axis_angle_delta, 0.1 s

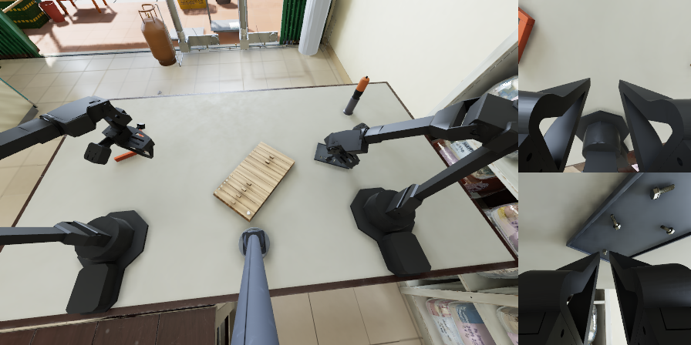R 303 -399 34, 22 -54 -81, 92 38 0, 11. L 302 342 149, 1 0 -100, -48 -87 -1, 34. Head -6 60. Camera -94 -7 652, 50 -5 -87, -10 -100 0

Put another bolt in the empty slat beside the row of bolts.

right position: 0.5 -1.0 -0.6; rotation: -0.05 -0.07 -1.00 1.2; gripper: 1.1
left position: 0.0 0.0 0.0; rotation: 0.14 0.40 -0.90 0.1; gripper: 3.3
